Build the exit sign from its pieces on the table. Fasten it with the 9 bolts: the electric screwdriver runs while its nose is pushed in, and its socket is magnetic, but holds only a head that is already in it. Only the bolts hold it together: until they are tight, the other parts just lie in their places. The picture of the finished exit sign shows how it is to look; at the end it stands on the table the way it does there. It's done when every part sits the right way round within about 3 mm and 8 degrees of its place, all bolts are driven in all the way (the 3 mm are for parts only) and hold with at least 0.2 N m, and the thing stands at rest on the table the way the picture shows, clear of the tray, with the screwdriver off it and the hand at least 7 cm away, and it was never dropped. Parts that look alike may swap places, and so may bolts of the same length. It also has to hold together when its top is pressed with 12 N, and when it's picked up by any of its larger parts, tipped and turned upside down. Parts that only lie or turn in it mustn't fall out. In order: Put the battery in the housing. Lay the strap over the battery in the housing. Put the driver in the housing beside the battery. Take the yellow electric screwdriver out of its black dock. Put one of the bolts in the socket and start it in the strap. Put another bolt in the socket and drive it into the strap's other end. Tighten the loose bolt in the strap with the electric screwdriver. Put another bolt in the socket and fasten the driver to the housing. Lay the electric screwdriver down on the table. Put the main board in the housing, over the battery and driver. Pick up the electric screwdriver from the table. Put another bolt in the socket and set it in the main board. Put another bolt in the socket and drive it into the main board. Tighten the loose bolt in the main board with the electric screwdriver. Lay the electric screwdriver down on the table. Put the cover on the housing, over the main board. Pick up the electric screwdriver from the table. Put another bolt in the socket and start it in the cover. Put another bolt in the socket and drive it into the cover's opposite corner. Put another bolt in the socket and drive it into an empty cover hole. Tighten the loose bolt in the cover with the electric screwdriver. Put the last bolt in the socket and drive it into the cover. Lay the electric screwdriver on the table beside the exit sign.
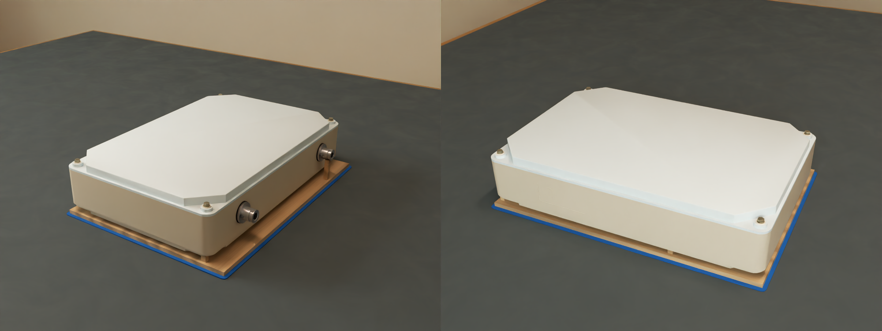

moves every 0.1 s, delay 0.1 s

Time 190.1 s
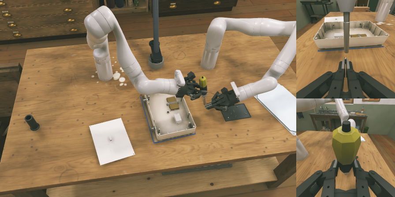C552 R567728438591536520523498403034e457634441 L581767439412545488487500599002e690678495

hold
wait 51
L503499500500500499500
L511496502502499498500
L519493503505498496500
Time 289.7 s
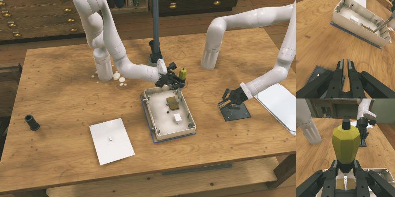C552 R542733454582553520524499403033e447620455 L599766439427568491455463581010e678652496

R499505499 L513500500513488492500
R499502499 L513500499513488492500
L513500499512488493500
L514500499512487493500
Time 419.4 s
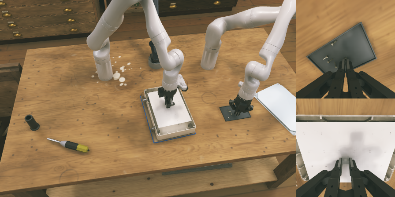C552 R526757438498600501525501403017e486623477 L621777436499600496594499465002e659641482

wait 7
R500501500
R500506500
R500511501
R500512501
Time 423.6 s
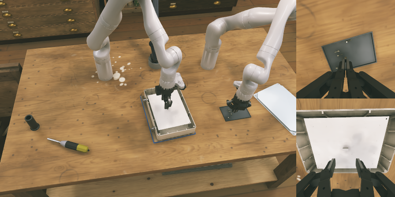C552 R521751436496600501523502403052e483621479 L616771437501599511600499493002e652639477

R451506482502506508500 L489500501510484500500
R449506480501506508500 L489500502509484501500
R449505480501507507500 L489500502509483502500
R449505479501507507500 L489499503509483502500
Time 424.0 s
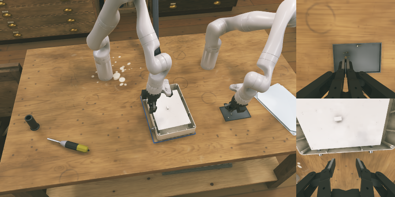C552 R500752428486599504513506401052e479620475 L611770438496597525598499518002e650643470

R450503480501506508500 L488498502509483503500
R451502480501506508500 L488499502509484504500
R450502479501506508500 L489500502509484504500
R449503479500506508500e495508480 L489501502509483505500
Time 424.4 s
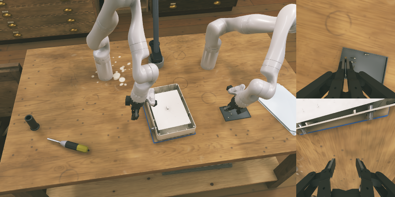C552 R479753420476597508503509400052e477622469 L606770438485593535591500541002e650648466

R450504478500506508500 L489500501508483505500
R450504477500506508500 L489499501508483506500
R450505477500506508500 L487499502507483506500
R450505477499506508500 L487500502507483507500
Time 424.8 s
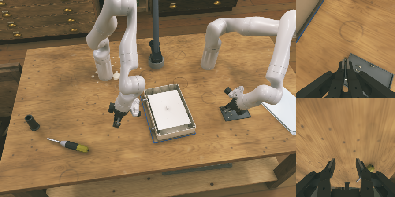C552 R457755410466593511493509401052e475626461 L601769439469586540578499562002e654653465

R450504479499506508500 L487499501506483507500
R451502481499506508500 L487499501506483508500
R451502480499506508500 L488499501505483508500
R452503477499505508500 L489499501505483508500
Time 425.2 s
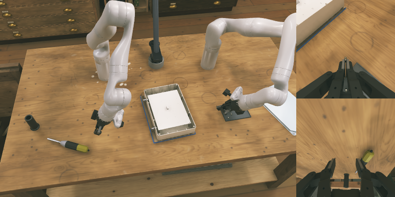C552 R436756402457589514483507402052e474632451 L596769439451578538560499580002e661658467

R452504477499505508500 L488498501504483509500
R452503478498505508500 L488499502504483509500
R453503479498505508500 L489499501503483509500
R457505481498505507500 L489499501503483509500
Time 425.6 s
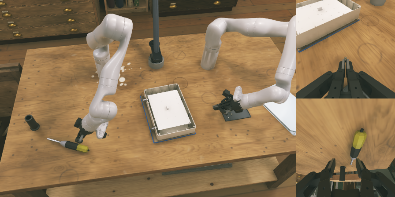C552 R415757392448584516475503403052e471640441 L591768439434569528539500592002e669662472

R471509487499503505500 L489498501502483510500
R485512494499501503500 L489498500502483510500
R496510498 L489499500501483510500
L489498500500483509500
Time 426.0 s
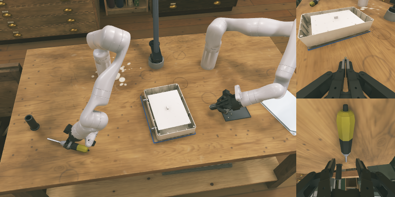C552 R405761388444581518471501404052e469647433 L586768439420558512515500599002e679668481

L490498501500484508500
L491498500500486508500
L493498500499489506500
L495499501499493504500
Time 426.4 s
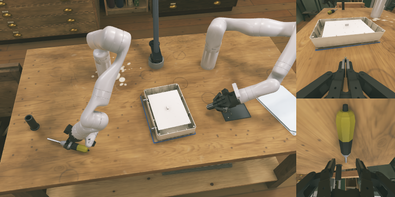C552 R405762388444581517471500404052e470648433 L582767439413548494493500600002e688676492

L497499501499496502500
L499500500500497502500
hold
hold
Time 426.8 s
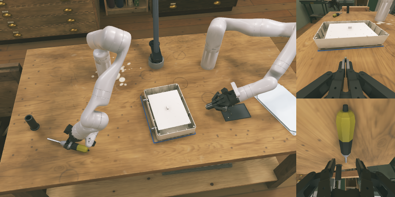C552 R405762388444581517471500404052e470648433 L581767439412545488487500599002e692681496

L500500500
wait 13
R500505500
R501513500
R501520500e500511492
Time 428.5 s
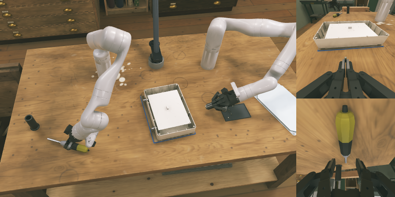C552 R405763388444581517471500404052e470648433 L581767439412545488487500599002e692681497

R500522500500499500500
R499519500
R500515501
R500509500
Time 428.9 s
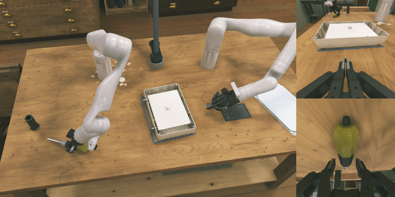C552 R405772388444581517472500404052e470653429 L581767439412545488487500599002e692681497

R500506499
R500504500
R500503501
hold
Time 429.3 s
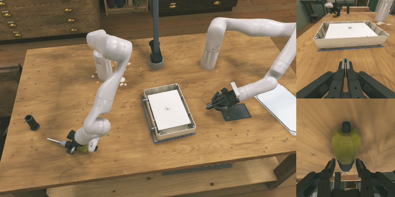C552 R405774388444581517472500404052e471655428 L581767439412545488487500599002e692681497

hold
R500500500500500500460
R499500500500500500460
R499500500500500500460
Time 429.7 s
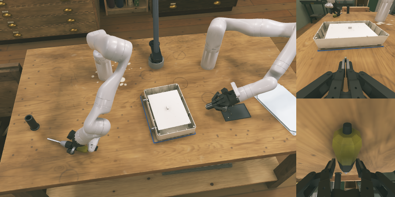C552 R405774388444581517472500404045e471655428 L581767439412545488487500599002e692681497

R500500500500500500466
hold
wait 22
R500494500
R500484500
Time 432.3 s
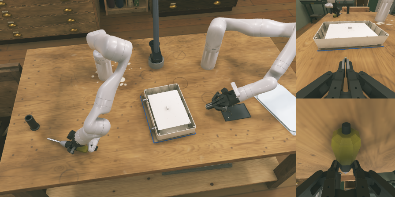C552 R405774388444581516472500404032e471655428 L581767439412545488487500599002e692681497

R502468499499499498500
R507455500498499495500
R512449502498498492500
R517449503497497490500
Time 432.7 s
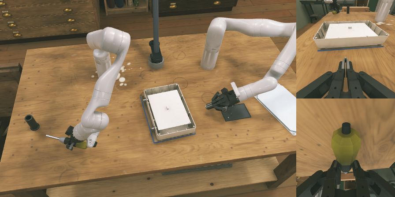C552 R406763388446583515473500404032e468646434 L581767439411545488487500599002e692681497

R520449505497497488500
R521449505497497487500
R522450505497496486500
R525454507497496486500
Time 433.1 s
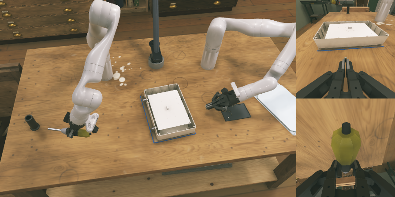C552 R414742390460591509478500403032e459627449 L581767439411545488487500599002e692681497

R530457508497495485500
R537460509498495484500
R541465511498495483500
R543473512498496483500
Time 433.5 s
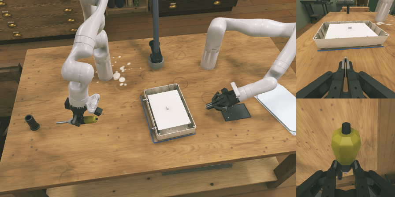C552 R426724394480598503484500401032e450615465 L581767439411545488487500599002e692681497

R545480513498496484500
R549486514499495484500
R551492515499495485500
R550496515499496485500
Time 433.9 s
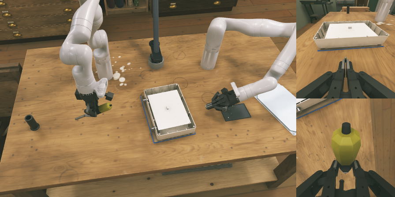C552 R445715399504600499491500400032e445610475 L581767439411545488487500599002e692681497

R551499516499496486500
R550498516499496486500
R551498517499496486500
R552499517499496486500
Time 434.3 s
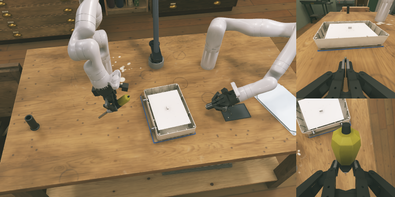C552 R467714406524597499497499400032e443608481 L581767439412545488487500599002e692681497

R553500518500496485500
R552498517500496485500
R551496517500496486500
R551496517500496486500
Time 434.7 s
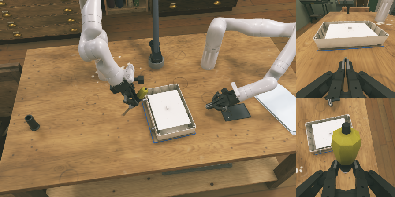C552 R489715413544590500503499400032e443608483 L581767439412545488487500599002e692681497

R551498517501496486500
R550501517501496486500
R550501517501496486500
R551500517501496486500
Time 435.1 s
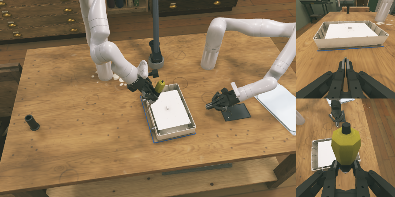C552 R510714420560580504509498400032e444608481 L581767439412545488487500599002e692681497

R552498517502496485500
R554498517502496485500
R552501517502497486500
R549504519502496486500
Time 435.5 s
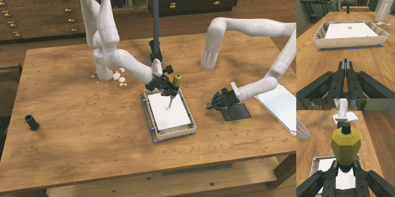C552 R532714427575565510515498401032e447611474 L581767439412545488487500599002e692681497

R546510519502496486500e510519463
R545516517503496486500
R541519514503497487500
R536520511503497488500
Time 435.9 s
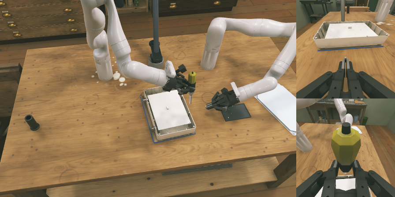C552 R553718435585549517520497402032e452619460 L581767439412545488487500599002e692681497

R529518508502498491500
R519516504501499494500
R511511502
R504509501501500499500
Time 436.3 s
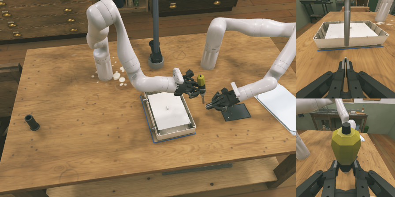C552 R565726438590537521523497403032e460630446 L581767439412545488487500599002e692681497

R502506502
R501504500
hold
R501500500
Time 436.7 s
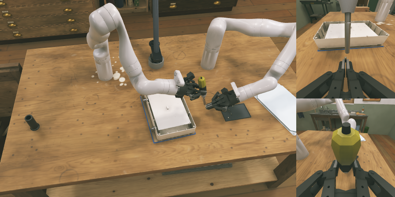C552 R566729438591536521523497403032e461633443 L581767439412545488487500599002e692681497

hold
hold
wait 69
R501501499
R503504498
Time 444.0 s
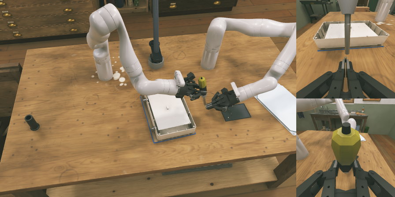C552 R567729438591536521523498403032e462633443 L581767439412545488487500599002e692681497

R504506498
R503507499
R503504500
R502501502
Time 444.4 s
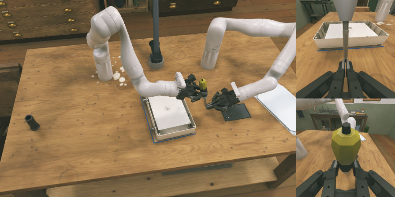C552 R568732438591536521523498403032e463635441 L581767439412545488487500599002e692681497

R500500502
R498501501
hold
R501501499
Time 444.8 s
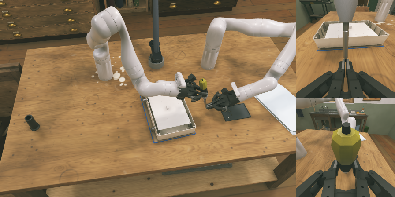C552 R568732438591536520523497403032e463635442 L581767439412545488487500599002e692681496

R501500499
R499501499 L500498500
R499501499
R501501499500500500500
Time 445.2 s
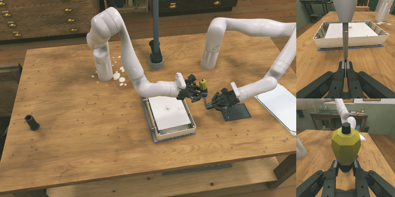C552 R568732438591536521523497403032e463635441 L581767439412545488487500599002e692681497

hold
R500501500
hold
R500500500
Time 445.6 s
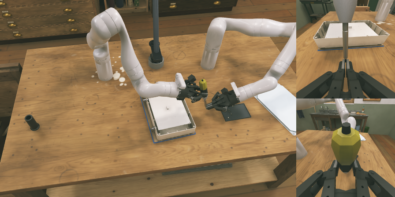C552 R568732438591536521524498403032e463636441 L581767439412546488487500599002e692681497

R501500500
hold
hold
hold
hold
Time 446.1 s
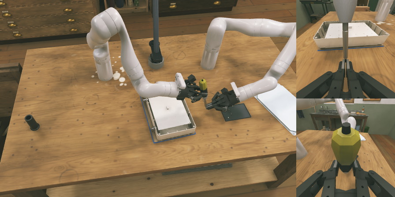C552 R568732438591536521524498403032e463635441 L581767439412546488487500599002e692681497

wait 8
R502503500
R502506501
R502506501
R502505501
hold
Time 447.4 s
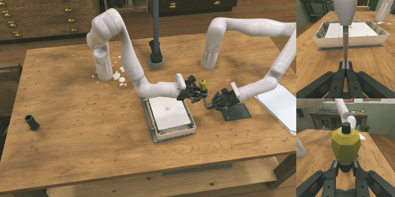C552 R568734438591537521523498403032e464636440 L582767439412546488486500599000e692680497

hold
R501499500
R500497501 L497499501
L498498501
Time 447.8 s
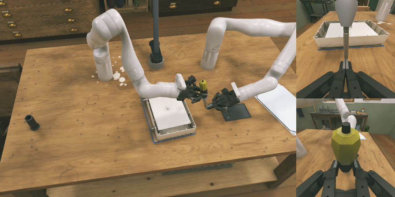C552 R568734438591537521524498403032e464636440 L582767439412546488487500599000e692681497

hold
hold
hold
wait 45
L498500500500500500514
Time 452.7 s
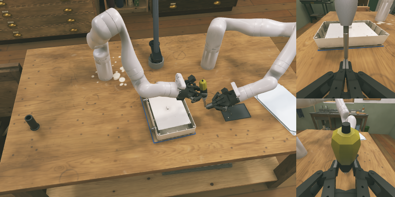C552 R568733438591537521524498403032e463636441 L582767439412546488487500599000e692681497

L498500500500500500507
hold
hold
R500496499 L503501500
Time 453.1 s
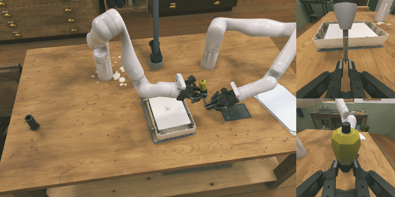C552 R568734438591536521523498403032e464636440 L581767439412546488487500599013e692681496

R496489499 L508498500500500499500
R491481499500499500500 L515495501501500497500
R477480505499498502500 L520495501502499492500
R460488512499496504500 L521498502504499486503
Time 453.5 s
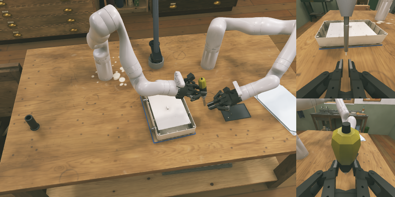C552 R566729438590537522524497403032e461634442 L585766439413548488486499599013e691677498

R449495515499495505500 L520500501505499483503
R448498516499494505500 L518501499505498482503
R450498517499493505500 L517501500506498481503
R450496517499493505500 L516500501506498481503
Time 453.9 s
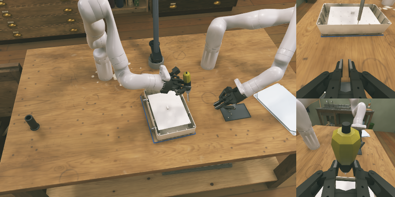C552 R545726445586544527531497405032e451624450 L594766440428569490483496599013e681656497

R448496516499493506500 L516500500505498482503
R447498517499493506500 L516501501504498482494
R447498517499494505500 L515501500504498481500
R449496518499494505500 L516501500504497481500
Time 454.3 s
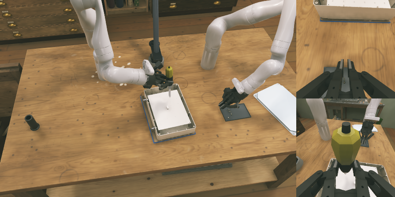C552 R523725452579551534540498408032e442618459 L601766440449586494479494598011e662637492

R453495516498494505500 L516500499504497482500
R457496515498494505500 L517499499504497481500
R468502511499495503500 L516499500504497481500
R482509506500497502500 L517500500504497481500
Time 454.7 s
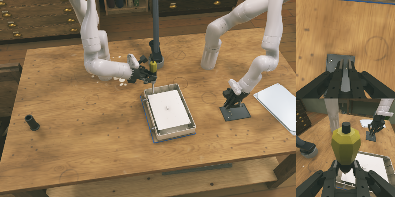C552 R504723458573557537547498412032e436612469 L608767440473596497473495596011e641625487

R493512501 L517501501504497481500
R497509500 L516502501503497481500
R499506500 L512506501502498485500
R499503500 L507511500501499491500
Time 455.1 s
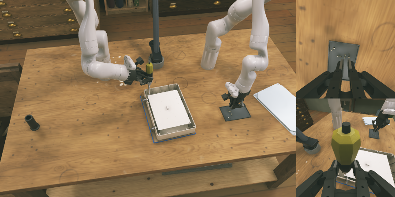C552 R501727459571558539548499412032e435613466 L615767440499600501467499595011e621620483

L503510501501500496500
R500500500
L500501500
hold
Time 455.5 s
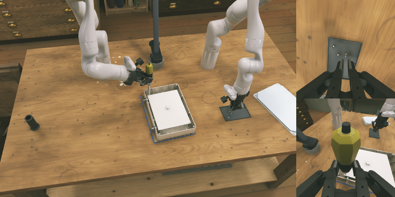C552 R501728459572558539548499412032e435614466 L617770440504600502467499594011e615621479

hold
hold
hold
hold
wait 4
